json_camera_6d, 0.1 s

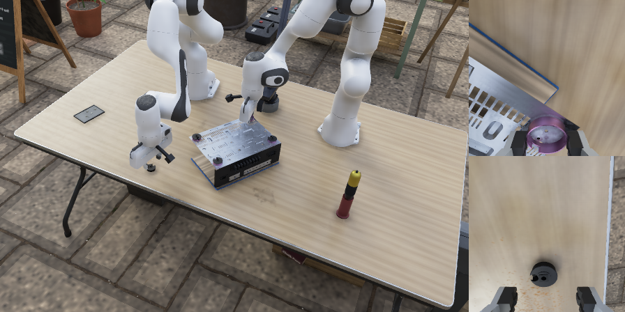R -317 19 1663, -5 73 68, -57 54 -62, 56. L 65 -168 1799, -5 73 68, 32 -63 71, 36. Camera 1215, 5 -73 -68
{"right": {"position": [-0.317, 0.019, 1.663], "rotation": [0.819, 0.418, -0.392, -0.571, 0.535, -0.622], "gripper": 0.056}, "left": {"position": [0.065, -0.168, 1.799], "rotation": [-0.945, -0.251, 0.208, 0.322, -0.631, 0.706], "gripper": 0.036}}

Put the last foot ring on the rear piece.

{"right": {"position": [-0.317, 0.019, 1.663], "rotation": [0.820, 0.418, -0.392, -0.571, 0.536, -0.622], "gripper": 0.056}, "left": {"position": [0.065, -0.168, 1.799], "rotation": [-0.946, -0.250, 0.208, 0.322, -0.631, 0.706], "gripper": 0.050}}
